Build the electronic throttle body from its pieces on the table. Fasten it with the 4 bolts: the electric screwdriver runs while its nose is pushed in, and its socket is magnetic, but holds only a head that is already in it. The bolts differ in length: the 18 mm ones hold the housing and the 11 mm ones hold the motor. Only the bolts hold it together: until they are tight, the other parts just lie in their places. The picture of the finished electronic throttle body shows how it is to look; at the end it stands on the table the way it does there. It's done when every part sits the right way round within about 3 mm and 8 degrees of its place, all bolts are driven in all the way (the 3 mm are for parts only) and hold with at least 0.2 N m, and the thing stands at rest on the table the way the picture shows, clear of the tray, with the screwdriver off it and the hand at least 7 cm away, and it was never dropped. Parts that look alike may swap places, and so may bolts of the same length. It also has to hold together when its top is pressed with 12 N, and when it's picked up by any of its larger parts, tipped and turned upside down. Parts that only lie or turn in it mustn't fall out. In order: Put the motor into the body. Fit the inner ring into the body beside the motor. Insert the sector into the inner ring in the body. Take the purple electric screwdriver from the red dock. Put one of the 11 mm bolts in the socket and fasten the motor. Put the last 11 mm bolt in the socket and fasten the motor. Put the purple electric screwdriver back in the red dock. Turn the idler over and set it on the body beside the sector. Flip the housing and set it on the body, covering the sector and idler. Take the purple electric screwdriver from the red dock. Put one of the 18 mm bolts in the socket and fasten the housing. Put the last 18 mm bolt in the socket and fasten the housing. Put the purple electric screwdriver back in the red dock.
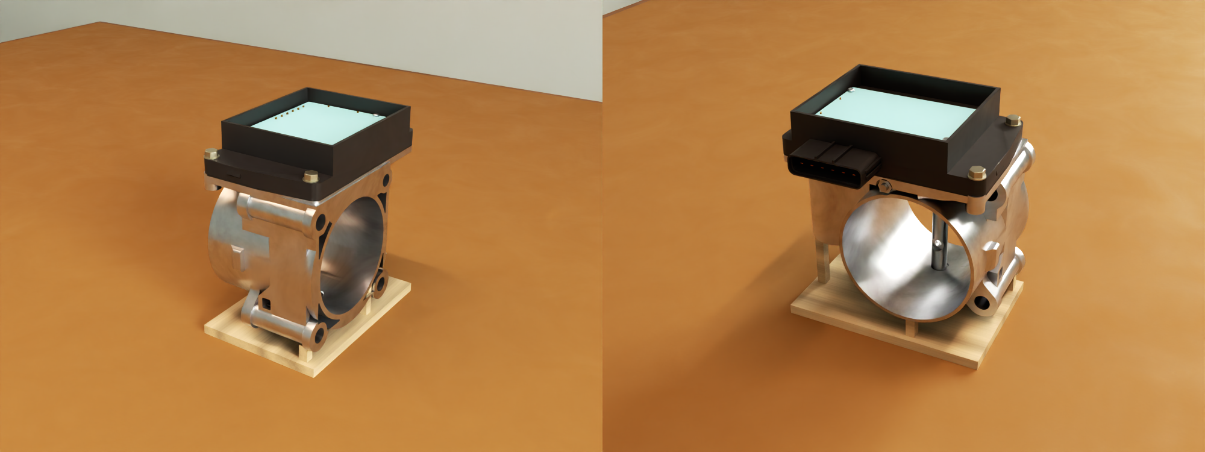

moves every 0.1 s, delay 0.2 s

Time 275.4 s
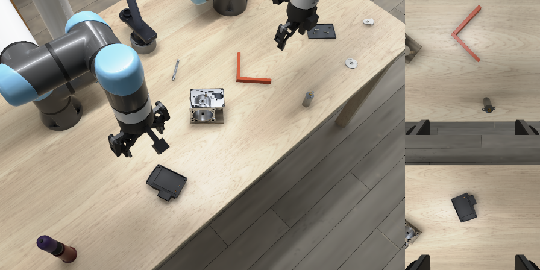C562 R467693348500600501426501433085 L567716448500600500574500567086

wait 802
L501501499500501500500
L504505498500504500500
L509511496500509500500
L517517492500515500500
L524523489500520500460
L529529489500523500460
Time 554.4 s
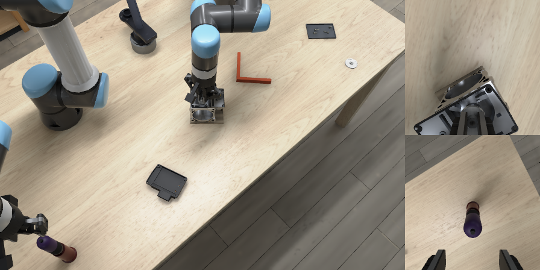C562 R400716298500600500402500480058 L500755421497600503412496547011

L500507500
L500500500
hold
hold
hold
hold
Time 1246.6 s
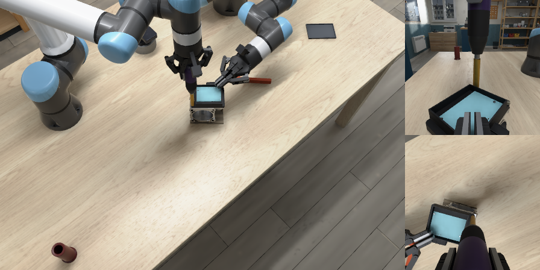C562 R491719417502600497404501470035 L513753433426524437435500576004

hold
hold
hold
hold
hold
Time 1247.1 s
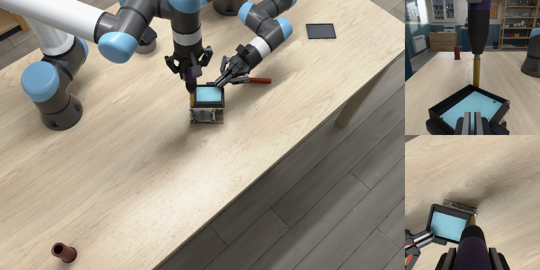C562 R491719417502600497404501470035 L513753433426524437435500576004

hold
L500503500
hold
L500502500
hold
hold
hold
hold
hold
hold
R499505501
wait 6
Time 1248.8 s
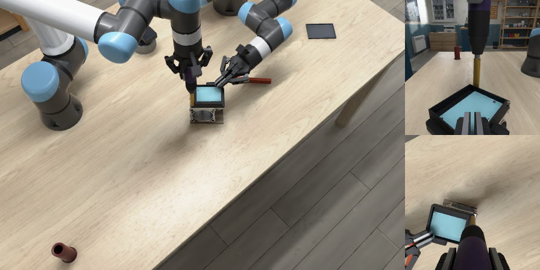C562 R491719418502600497404501470035 L513753433426524437435500576004

hold
hold
hold
hold
hold
hold
hold
hold
hold
hold
hold
R500505500
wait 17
R499506501
R500506501
R500507501
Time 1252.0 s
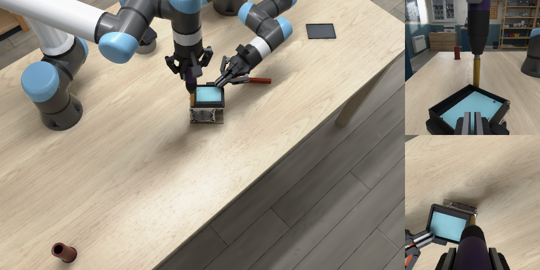C562 R491719417502600497404501470035 L513753433426524437435500576004

hold
hold
hold
hold
hold
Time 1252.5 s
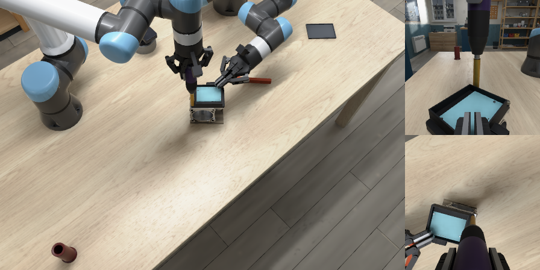C562 R491719418502600497404501470035 L513753433426524437435500576004

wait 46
L500503500
hold
hold
hold
L500502501
hold
hold
L500503500
hold
hold
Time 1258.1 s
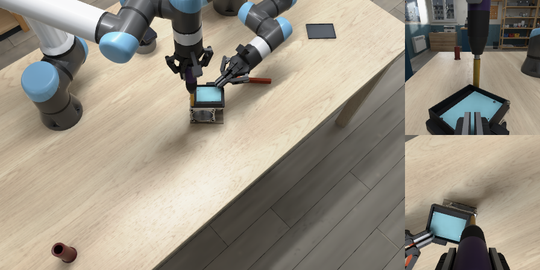C562 R491719418502600497404501470035 L513753433426524437435500576004

hold
L500502500
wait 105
R499506500 L500501500
R499504500 L500498500
R499500501 L501492500501500499500
R500494501 L503483501502500497500
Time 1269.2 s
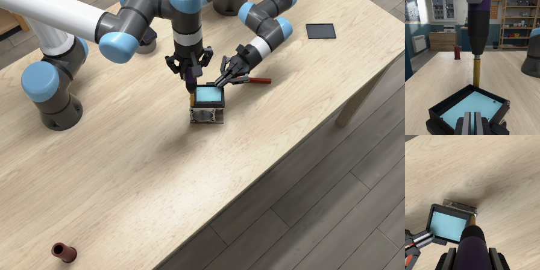C562 R491719417502600497404501470035 L513753433426524437435500576004

R500489500 L508476502504500494500
R499483499 L516472503508500490500
R496478495 L525472505513500485500
R490478489 L534475507516500480500
R484481481 L540481508519500478500
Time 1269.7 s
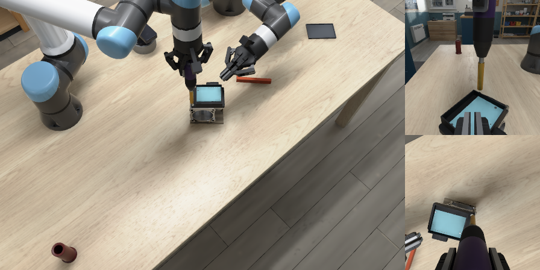C562 R491715417501600498404500470035 L517743434429534439435500576004

R478482473 L545486509520500477500
R474485467 L548490509520500476540
R471487464 L550493509520500476540
R469488462 L552496508520500476540
R468490459 L553497509520500476515
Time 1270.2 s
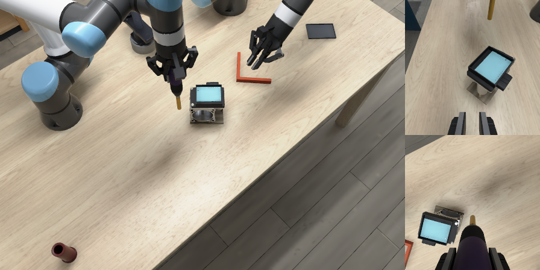C562 R481705405502600498405501470035 L540733439450575457435500576015

R470492459500500501500 L550497509519500477500
R470493459 L545497507518500478500
R470494460 L537497505515500481500
R469496461 L527498503511500486500
R468498461 L516500501507500491500
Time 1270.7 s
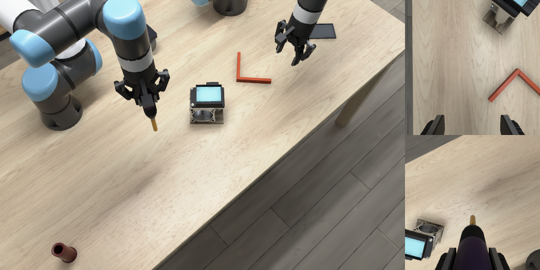C562 R463700381502600499405502470035 L568730445490599492435499576060

R468498461 L508501500504500495500
R468498461
R469501462
R469505461
R468507462
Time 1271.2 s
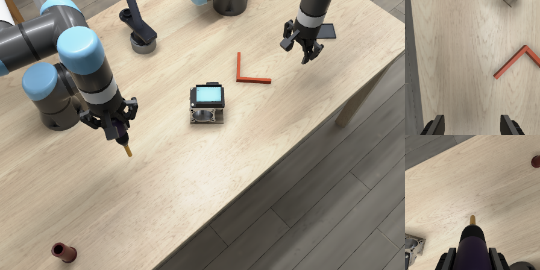C562 R448699362502600499405502470035 L575730446500600501435499576060

R468506463
R468504462
R467504460500500501500
R468505460
R470506462
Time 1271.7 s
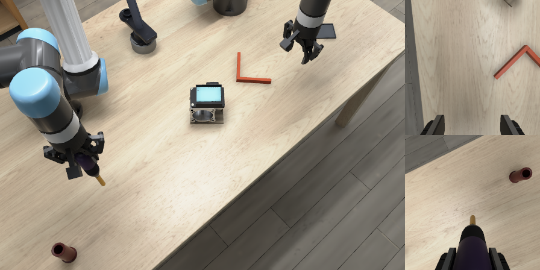C562 R429702338502600498405502470035 L574730446501600501435500576060

R470508463
R470511462
R471513461
R472515462
R474517465
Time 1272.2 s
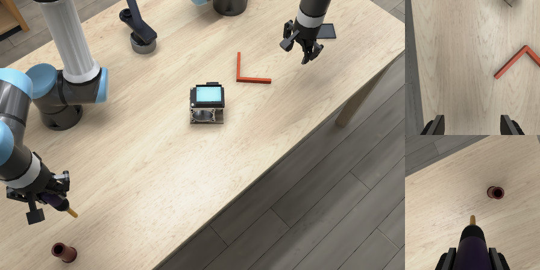C562 R412707317502600499405502470035 L574730446501600501435500576060

R478518472
R484518479
R490516486500501500500
R496512493
R498507497
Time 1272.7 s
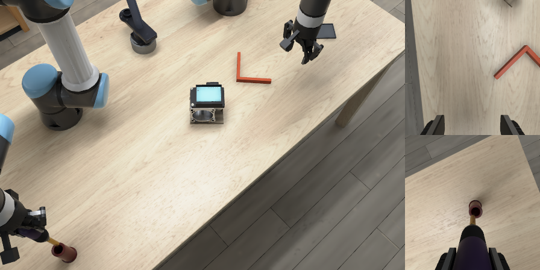C562 R401717301502600499404501470035 L574730446501600501435500576060

R500502499
hold
hold
hold
hold
hold
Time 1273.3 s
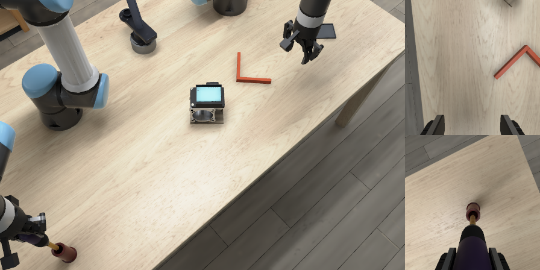C562 R400720299502600499404501471035 L574730446501600501435499576060

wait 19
R499501499
R499503499
R500504499
R500504498
R500504498
R500504499
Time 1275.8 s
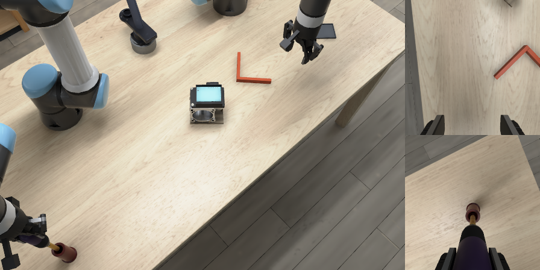C562 R400722299502600499404501471035 L574730446501600501435499576060

R499503500
R499503501
R500502501
R501502500
hold
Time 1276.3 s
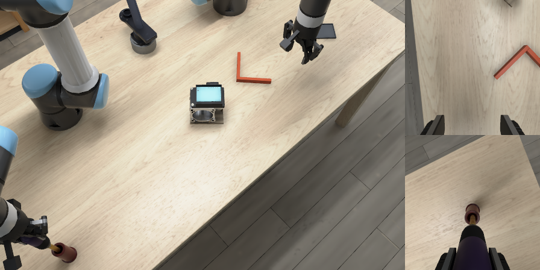C562 R399725299502600499404501471035 L574730446501600501435499576060

hold
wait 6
R500501500
R500506500
R500513501
R500521501
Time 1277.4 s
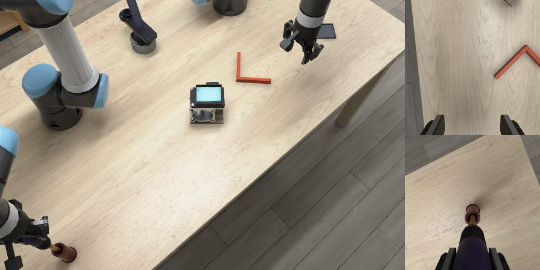C562 R400725299502600499404501471035 L574730446501600501435499576060

R500526500
R501529499
R502526499
R501519500
R499512500
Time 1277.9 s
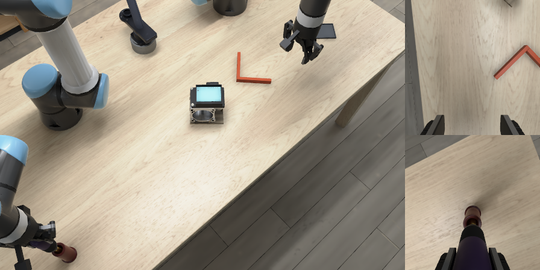C562 R400738298502600499404502471035 L574730446501600501435500576060

R499509500
R499506500
R499503499
R499502499
R499502499
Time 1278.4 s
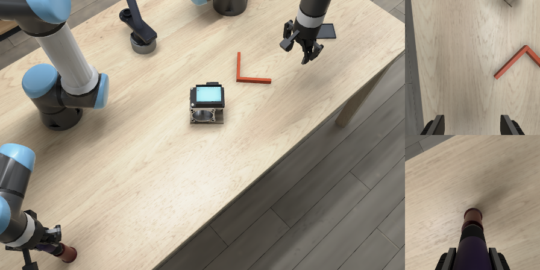C562 R400746299502600499404502471035 L574730446501600501435500576060

hold
hold
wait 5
R499502499498500501520
hold
hold
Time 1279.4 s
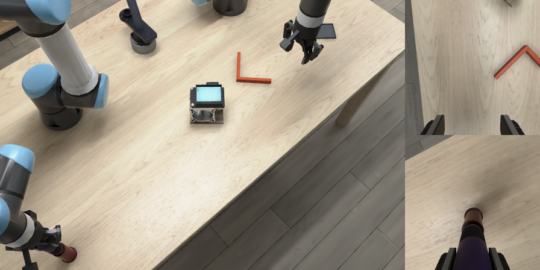C562 R400746299503600500404502471035 L574730446501600501435500576060

hold
R500500500
R500497500
R500493500
R500486500
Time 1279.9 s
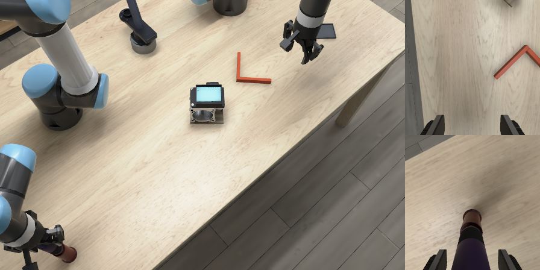C562 R400746298502600498404501471055 L574730446501600501435499576060

R501479501
R500471501
R499467500
R499469500
R499473500
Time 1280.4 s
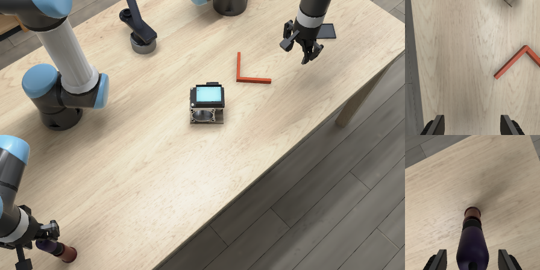C562 R400737299502600498404501471055 L574730446501600501435499576060

R499481500501500500500
R500488500
R500494500
R500498500
hold
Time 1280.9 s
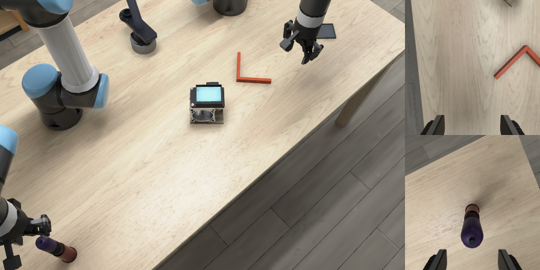C562 R399724299502600498404501471055 L574730446501600501435499576060

hold
hold
hold
hold
hold
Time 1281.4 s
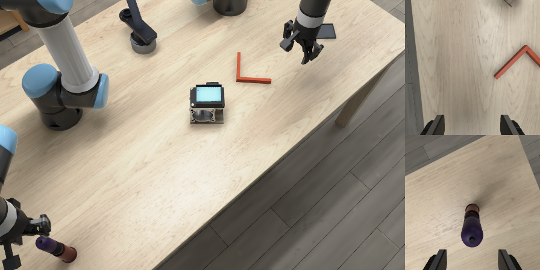C562 R399724299502600499404501471055 L574730446501600501435499576060

hold
hold
hold
hold
hold
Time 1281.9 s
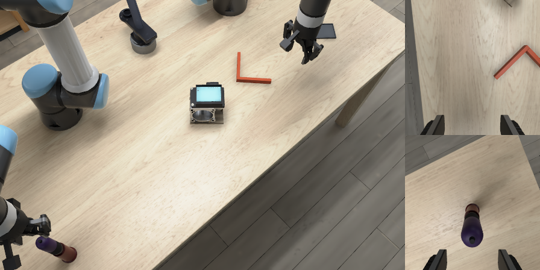C562 R399724299502600499404501471055 L574730446501600501435499576060

done
